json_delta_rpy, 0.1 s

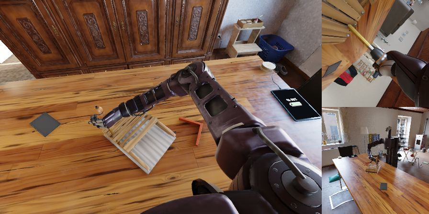R 524 87 186, 64 76 -9, -76 63 -17, 0, tips 15 59 95, 18 63 105, 4 35 102, -10 49 101, -20 75 91. Base. Head -24 53. Camera 119 -32 689, 55 -24 -80, -41 -91 0

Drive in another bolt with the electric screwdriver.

{"arm": {"position": {"x": -0.3, "y": 0.3, "z": 1.5}, "ring": {"ring_x": 0.0, "ring_y": 1.1, "ring_z": 0.2}}}
